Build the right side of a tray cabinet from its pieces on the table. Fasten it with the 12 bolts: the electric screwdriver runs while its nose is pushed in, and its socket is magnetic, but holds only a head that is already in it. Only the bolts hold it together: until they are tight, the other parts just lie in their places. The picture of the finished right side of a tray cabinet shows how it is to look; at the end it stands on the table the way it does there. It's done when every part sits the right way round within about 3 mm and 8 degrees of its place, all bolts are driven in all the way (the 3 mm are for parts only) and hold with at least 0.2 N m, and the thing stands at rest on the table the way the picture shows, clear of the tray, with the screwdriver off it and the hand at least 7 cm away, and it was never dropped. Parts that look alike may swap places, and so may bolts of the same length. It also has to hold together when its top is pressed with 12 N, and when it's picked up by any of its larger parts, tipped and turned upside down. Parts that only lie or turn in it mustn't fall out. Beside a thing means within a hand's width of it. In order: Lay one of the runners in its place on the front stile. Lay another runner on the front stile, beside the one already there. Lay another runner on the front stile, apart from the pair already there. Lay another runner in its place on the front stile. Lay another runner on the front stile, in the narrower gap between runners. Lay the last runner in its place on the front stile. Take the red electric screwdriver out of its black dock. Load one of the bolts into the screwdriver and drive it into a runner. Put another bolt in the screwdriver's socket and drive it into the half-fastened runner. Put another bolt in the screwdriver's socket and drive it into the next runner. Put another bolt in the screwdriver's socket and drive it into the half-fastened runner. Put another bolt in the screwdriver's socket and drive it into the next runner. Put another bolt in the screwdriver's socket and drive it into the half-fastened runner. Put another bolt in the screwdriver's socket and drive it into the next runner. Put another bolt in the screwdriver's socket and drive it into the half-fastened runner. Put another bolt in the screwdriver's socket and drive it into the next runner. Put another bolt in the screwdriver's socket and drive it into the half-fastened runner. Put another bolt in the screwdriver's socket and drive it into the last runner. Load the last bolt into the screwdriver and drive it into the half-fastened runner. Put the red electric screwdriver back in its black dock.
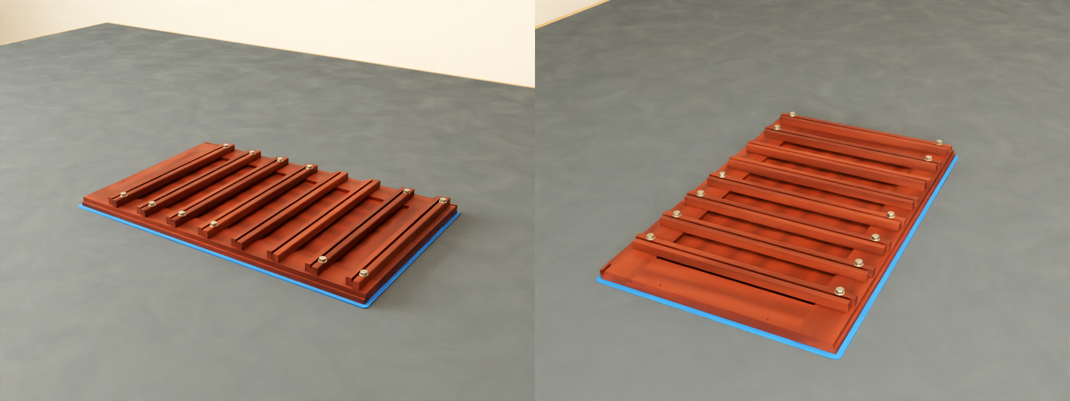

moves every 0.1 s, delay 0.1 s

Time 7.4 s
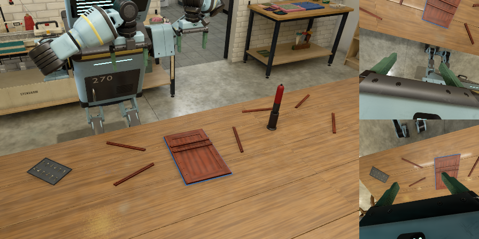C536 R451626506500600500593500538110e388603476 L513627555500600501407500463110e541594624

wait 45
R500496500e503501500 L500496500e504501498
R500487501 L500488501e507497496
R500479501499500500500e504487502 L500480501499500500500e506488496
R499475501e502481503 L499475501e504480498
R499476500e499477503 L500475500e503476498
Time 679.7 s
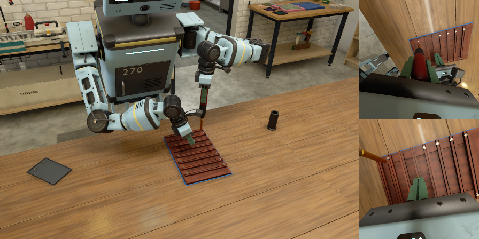C536 R512706489539592511528500404002e418681492 L525667512495600499484498401030e588630557

R455495496e462509497 L475503485496502514500
R451497497 L473503484495502515500
R450497496 L472502484494502516500
R450497496 L471502484494503516500
R451498496 L472502484495503515500
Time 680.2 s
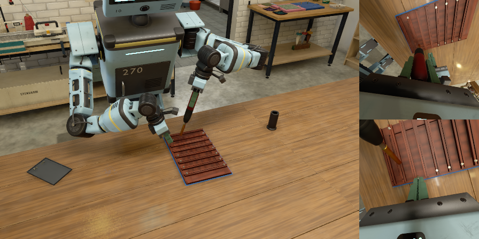C536 R487703487539591511528499404002e396685490 L510668504468594491482485403030e586637556

R453497495 L472502484495502515500
R458497496 L473500485495501514500
R464498497e466497507 L475499487495501511500
R474499498 L479497489496501508500
R484499499 L483496492498501505500
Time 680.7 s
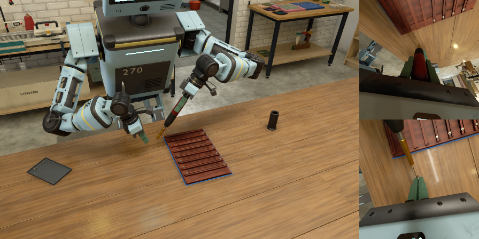C536 R463702486539591511528500404002e372683493 L495669496444582485484472405030e582646552

R493500499 L488496495499501503500
R498500499 L492497498
hold
L499499500
hold
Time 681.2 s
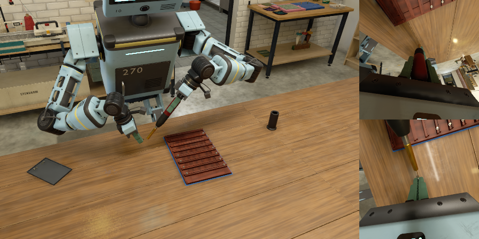C536 R459701485539592511528500404002e368682494 L489668494440579484484469406030e579647548

hold
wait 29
R504502502
R508504504
R509504503
R507502502
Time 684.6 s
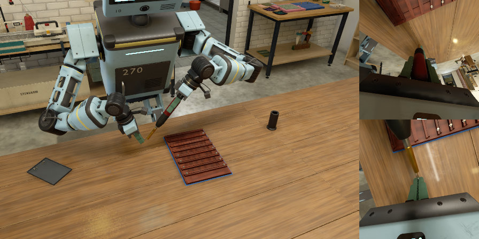C536 R460702486539592511528500404002e370683494 L489668493440579484484470406030e579647548

R505499502
R503497501
R501496500
R500496500
R500497500502500494500
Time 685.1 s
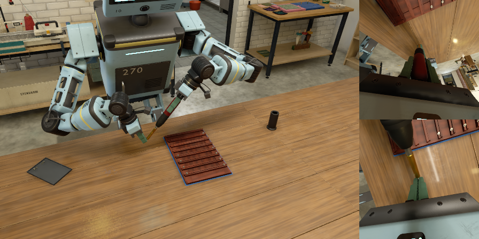C536 R463702486538592511528500404002e372683493 L489668493440579484485469406030e579647548

R500497500504500487500
R500498501505500484500 L499501500500500500500
R502499501505500483500
R503500501505500483500
R504501501504500484500 L500501500499501499500
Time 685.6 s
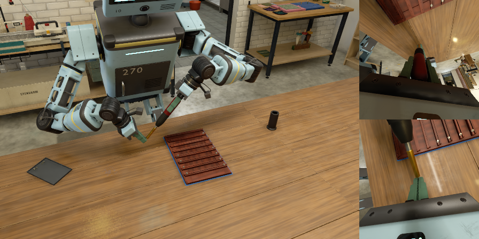C536 R463702487557581517528500404002e363685500 L489667494439578484485469406030e580648549

R503500501503501489500 L500501500492510497500
L499501500483523494500
R501499500 L499502500478529493500
L499502500479528493500
R501499501 L499501500496507498500
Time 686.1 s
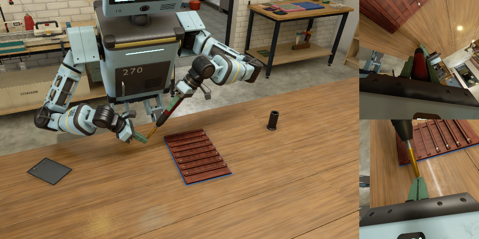C536 R464702487569570519527500404002e359687506 L489667494440578484458452423030e579648549

L499501500516479504500
L499501500527464508500
L500501500530459509500
L500500500531459509500
L499500500529461509500e501496499
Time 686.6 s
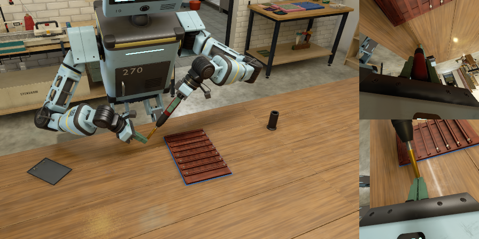C536 R464702487569570519527500404001e359687506 L489668494440578484491474404030e579648549

L499500500512483504500
L499500500491512497500
L499500500480527494500
L500501500478530494500
L500501500485521496500
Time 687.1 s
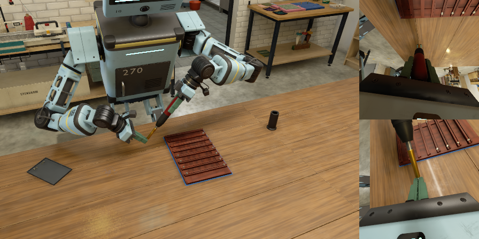C536 R464702487569570519527500404002e359687506 L489668493440579484503482402030e579647548

L499500500494508498500
L499500500
hold
hold
hold
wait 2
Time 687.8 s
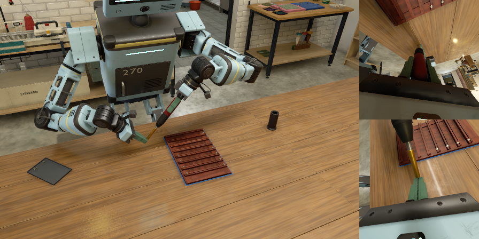C536 R464702487569570519527500404001e359687506 L489668493440579484485469406030e579648548

hold
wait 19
R500500500500500500514
hold
hold
hold
